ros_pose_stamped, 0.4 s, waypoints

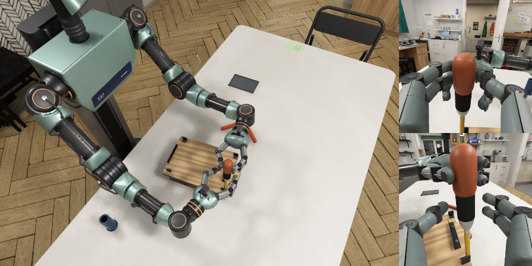R 671 -76 221, 19 98 -6, 98 -19 3, 52, tips 0 -35 146, 12 34 147, -12 34 147. L 669 -64 269, 16 -99 3, -99 -16 -1, 26, tips 0 20 145, 12 -24 146, -12 -24 146. Base. Camera 831 -444 1088, -32 46 -83, 86 51 -5
right_pose: {position: {x: 0.6707, y: -0.0764, z: 0.2208}, orientation: {x: -0.552, y: -0.472, z: -0.537, w: 0.428}}
right_gripper: {position: 0.0522}
right_thumb: {thumb_x: 0.0000, thumb_y: -0.0354, thumb_z: 0.1458}
right_index: {index_x: 0.0115, index_y: 0.0338, index_z: 0.1469}
right_middle: {middle_x: -0.0115, middle_y: 0.0339, middle_z: 0.1469}
left_pose: {position: {x: 0.6693, y: -0.0644, z: 0.2690}, orientation: {x: 0.529, y: -0.455, z: 0.548, w: 0.462}}
left_gripper: {position: 0.0265}
left_thumb: {thumb_x: 0.0000, thumb_y: 0.0200, thumb_z: 0.1449}
left_index: {index_x: 0.0115, index_y: -0.0236, index_z: 0.1460}
left_middle: {middle_x: -0.0115, middle_y: -0.0236, middle_z: 0.1457}
base: {forward: 0.0000, left: 0.0000, turn_left: 0.000}

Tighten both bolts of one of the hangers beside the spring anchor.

right_pose: {position: {x: 0.6604, y: -0.0798, z: 0.2378}, orientation: {x: -0.551, y: -0.461, z: -0.539, w: 0.440}}
right_gripper: {position: 0.0556}
right_thumb: {thumb_x: 0.0000, thumb_y: -0.0366, thumb_z: 0.1458}
right_index: {index_x: 0.0115, index_y: 0.0352, index_z: 0.1469}
right_middle: {middle_x: -0.0115, middle_y: 0.0354, middle_z: 0.1469}
left_pose: {position: {x: 0.6601, y: -0.0700, z: 0.2860}, orientation: {x: 0.538, y: -0.465, z: 0.537, w: 0.455}}
left_gripper: {position: 0.0115}
left_thumb: {thumb_x: 0.0000, thumb_y: -0.0110, thumb_z: 0.1289}
left_index: {index_x: 0.0115, index_y: 0.0039, index_z: 0.1350}
left_middle: {middle_x: -0.0115, middle_y: 0.0040, middle_z: 0.1341}
base: {forward: 0.0000, left: 0.0001, turn_left: 0.000}
